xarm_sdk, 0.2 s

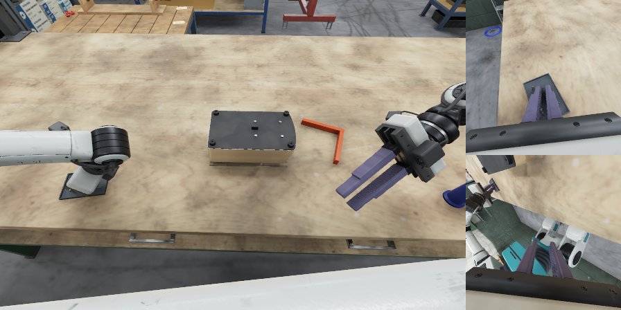R 292 -252 891, -41 76 -50, -45 -65 -62, 30. L 446 372 780, 17 67 -72, 97 -24 0, 12. Base. Head -5 55. Camera 142 -7 1275, 58 -5 -82, -9 -100 0
right.set_servo_cartesian([291.8, -252.0, 890.5, -129.0, 37.1, 2.0])
right.set_gripper_position(202)
left.set_servo_cartesian([446.4, 372.1, 780.0, 179.8, -44.1, 76.1])
left.set_gripper_position(79)
base.move(0.0, 0.0, 0.0)
head.move(-5.2, 54.6)

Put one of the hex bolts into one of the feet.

right.set_servo_cartesian([291.9, -251.8, 890.5, -129.1, 37.1, 2.0])
left.set_servo_cartesian([446.7, 372.3, 780.0, 179.7, -43.9, 76.3])
left.set_gripper_position(0)
